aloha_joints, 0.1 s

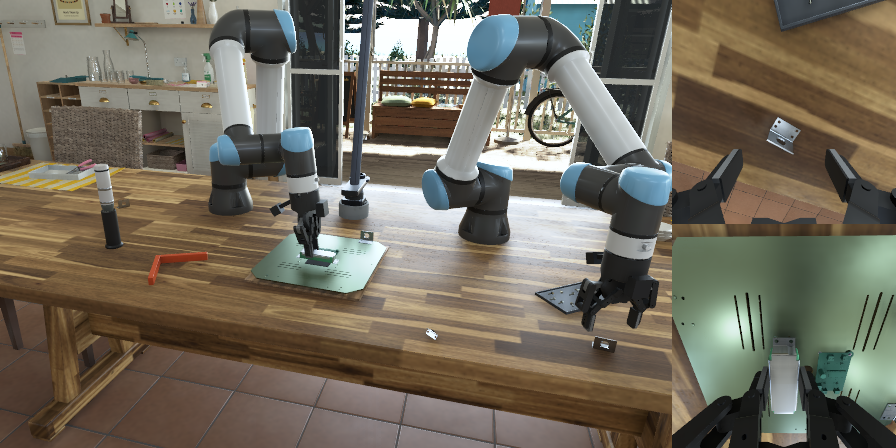R joints 32 17 119 140 84 125, 416 -14 822, 2 13 -99, -100 5 -1, 31. L joints -36 23 107 130 90 -14, 598 645 822, 0 0 -100, -38 92 0, 85. Camera 1522 347 1338, -90 -24 -37, -26 96 1
[-0.628, 0.403, 1.864, 2.267, 1.569, -0.236, 1.00, 0.552, 0.289, 2.071, 2.438, 1.467, 2.180, 0.36]

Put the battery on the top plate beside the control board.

[-0.628, 0.403, 1.864, 2.267, 1.569, -0.236, 1.00, 0.553, 0.303, 2.072, 2.453, 1.467, 2.181, 0.24]
